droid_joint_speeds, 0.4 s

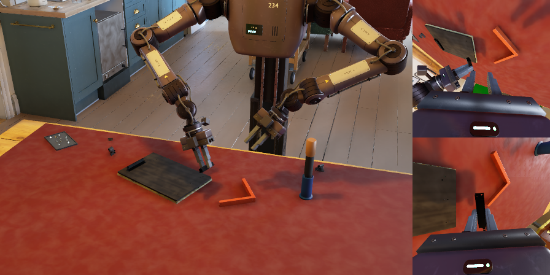R joints 54 49 -86 94 -39 -13 129, 490 -116 116, 25 42 -87, 8 89 45, 17. L joints 55 55 -99 119 -12 -26 99, 411 28 185, 41 -58 -71, 45 80 -39, 27. Torso joints 854. Base. Camera 1921 342 1007, -85 -27 -46, -30 95 -1

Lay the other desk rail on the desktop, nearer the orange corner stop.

[0.29, -0.55, -0.10, -0.88, -0.91, -0.08, 0.51, 1.00, 0.00, 0.00, 0.00, 0.00, 0.01, 0.00, -0.01, 0.76, 0.001, 0.000, 0.000, 0.000]
